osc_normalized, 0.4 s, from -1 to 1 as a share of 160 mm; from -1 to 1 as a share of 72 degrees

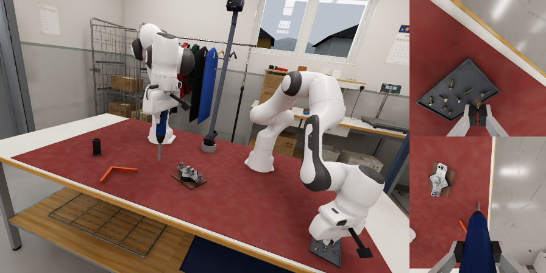R 619 -46 360, 0 0 -100, 100 0 0, 34. L 614 622 60, -2 -8 -100, 56 -83 5, 3. Camera 1262 304 576, -90 -25 -35, -31 94 13

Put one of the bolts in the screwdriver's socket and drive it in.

[0.000, 0.003, 0.000, 0.000, 0.000, 0.000, 0.40, -0.080, -0.364, 0.083, -0.098, 0.101, 0.444, 0.99]
